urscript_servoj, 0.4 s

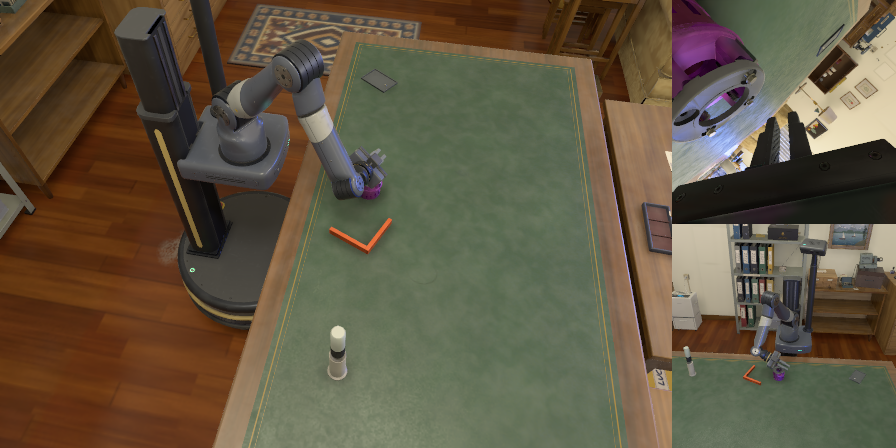R joints 29 50 97 68 80 -117, 484 -6 106, 28 90 -34, -77 42 48, 13. Torso joints 430. Base. Camera 552 -1080 1205, -11 58 -80, 98 19 0
servoj([0.5131, 0.8735, 1.6978, 1.1952, 1.3911, -2.0373])
rq_move(225)
set_torso([0.430])
set_base([0.000, 0.000, 0.0000])

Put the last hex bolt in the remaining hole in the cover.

servoj([0.3097, 0.8085, 1.6396, 1.0211, 1.3557, -1.4145])
